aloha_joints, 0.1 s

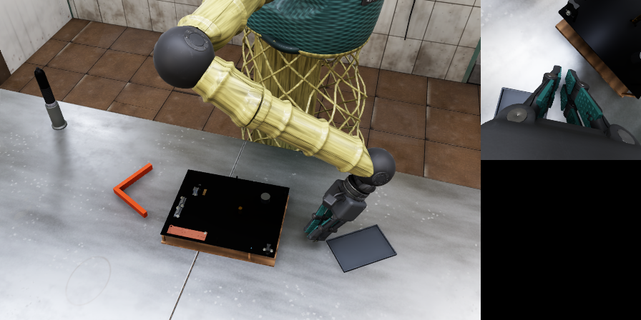R joints 98 59 50 114 70 87 -16, 583 -447 808, -13 -48 -87, -96 26 0, 11. Torso joints 701. Base. Camera 1038 -957 1762, -58 36 -73, 53 85 0
[1.712, 1.038, 0.876, 1.996, 1.228, 1.517, -0.272, 0.10, 0.701, 0.000, 0.000, 0.000]

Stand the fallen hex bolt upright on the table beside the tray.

[1.708, 1.041, 0.871, 1.993, 1.222, 1.510, -0.274, 0.10, 0.701, 0.000, 0.000, 0.000]
